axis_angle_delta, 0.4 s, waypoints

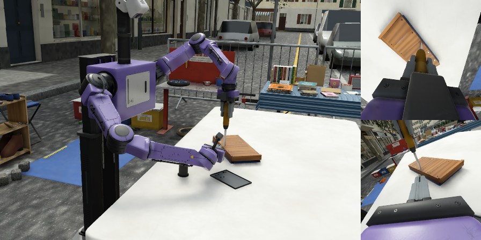R 542 9 849, -12 98 -13, 98 10 -15, 2. L 510 188 958, 0 0 -100, -98 19 0, 29. Base. Camera 1028 -1365 1392, -42 86 -28, 89 45 3

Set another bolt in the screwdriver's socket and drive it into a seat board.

right position: -0.3 0.2 0.1; rotation: 0.45 -0.88 0.16 9.0; gripper: 0.0
left position: 0.0 0.1 -0.5; rotation: -0.22 0.96 -0.16 0.2; gripper: 0.0
